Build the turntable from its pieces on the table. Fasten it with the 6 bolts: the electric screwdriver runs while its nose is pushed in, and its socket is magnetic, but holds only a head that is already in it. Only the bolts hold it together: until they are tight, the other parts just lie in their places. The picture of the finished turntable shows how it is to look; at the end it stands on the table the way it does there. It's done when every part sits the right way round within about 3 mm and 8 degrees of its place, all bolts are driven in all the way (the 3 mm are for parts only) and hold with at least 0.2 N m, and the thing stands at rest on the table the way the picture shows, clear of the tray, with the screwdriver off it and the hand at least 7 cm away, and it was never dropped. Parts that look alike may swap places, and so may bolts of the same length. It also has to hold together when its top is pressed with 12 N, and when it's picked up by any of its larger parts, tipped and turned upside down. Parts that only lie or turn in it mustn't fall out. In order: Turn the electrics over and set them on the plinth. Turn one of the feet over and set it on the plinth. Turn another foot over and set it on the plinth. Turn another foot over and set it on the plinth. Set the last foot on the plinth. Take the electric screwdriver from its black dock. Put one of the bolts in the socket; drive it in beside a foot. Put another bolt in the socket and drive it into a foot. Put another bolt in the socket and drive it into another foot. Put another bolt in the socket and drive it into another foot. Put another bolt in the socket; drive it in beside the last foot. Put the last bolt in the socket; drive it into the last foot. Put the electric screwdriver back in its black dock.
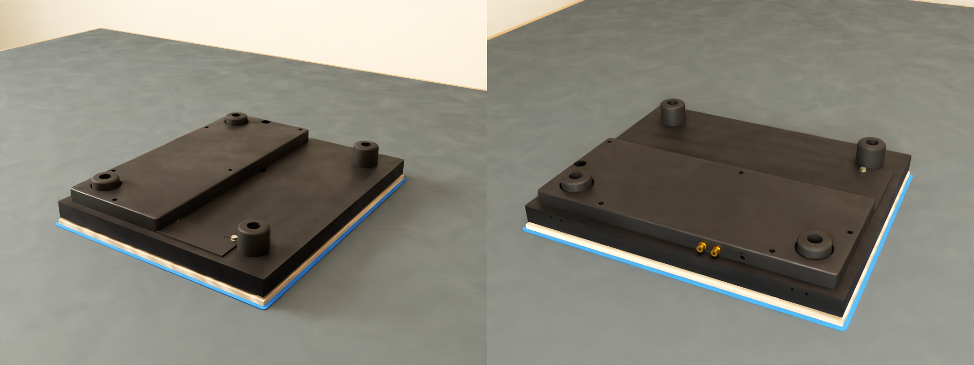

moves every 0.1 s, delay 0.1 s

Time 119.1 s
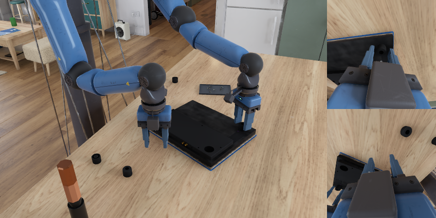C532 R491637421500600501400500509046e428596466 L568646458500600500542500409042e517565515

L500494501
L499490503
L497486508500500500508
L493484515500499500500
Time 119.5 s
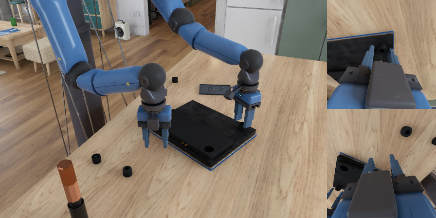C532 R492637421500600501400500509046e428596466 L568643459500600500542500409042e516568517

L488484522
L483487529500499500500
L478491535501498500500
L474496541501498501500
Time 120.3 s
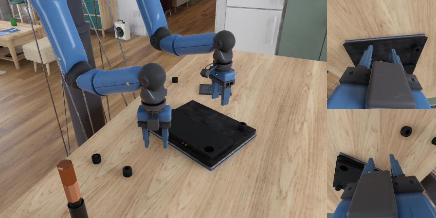C532 R491637421500600501400500509046e428596466 L550637488500600499546499411050e495592542

L471510543501498501500
L471509542501497500500
L469507542500497500500
L468505542500497500500
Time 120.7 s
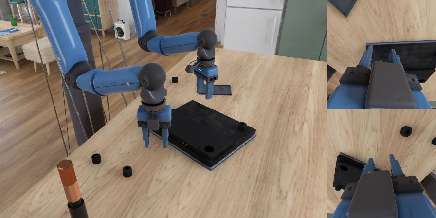C532 R492637421500600501400500509046e428596466 L538640507500600500549500413050e481598558

L467505541501497501500
L467505540501497501500
L469504538500496500500
L469504537500496500500
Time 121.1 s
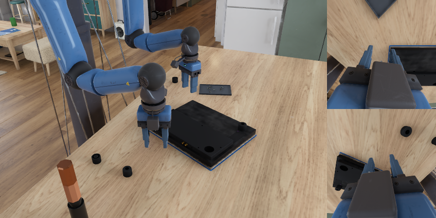C532 R491637421500600501400500509046e428596466 L523643525500600500553500415050e464599573

L466504536501496500500
L465504535501495500500
L465505535500495500500
L469504531500496500500
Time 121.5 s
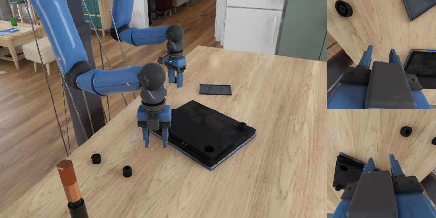C532 R491637421500600501400500509046e428596466 L509644541500600500559500419050e446594586

L474502525501496500500
L481501518501497500500
L487500512500498500500
L493500506
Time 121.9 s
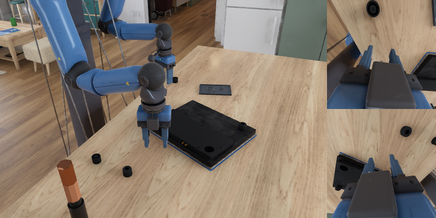C532 R491637421500600501400500509046e428596466 L499645551500600500563500422050e431587594

hold
hold
L500500500
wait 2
B500506500
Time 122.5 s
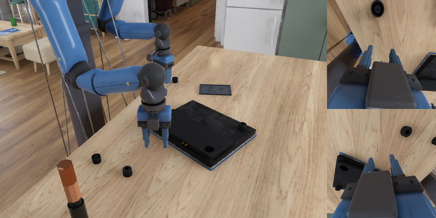C532 R491637421500600501400500509046e428596466 L497645552500600500563500423050e429585594

B500518500
B500531500
B500539501
B500542501
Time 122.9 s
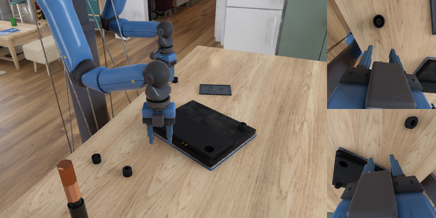C532 R496637428500600501400500509046e432596472 L502645559501600500564500423050e433585600

B500538500
B500527500
B500512500
hold
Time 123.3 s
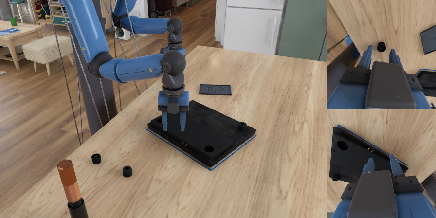C532 R506637442499600500400499509046e442596485 L512646573500600499564499423050e442585613

hold
hold
hold
hold
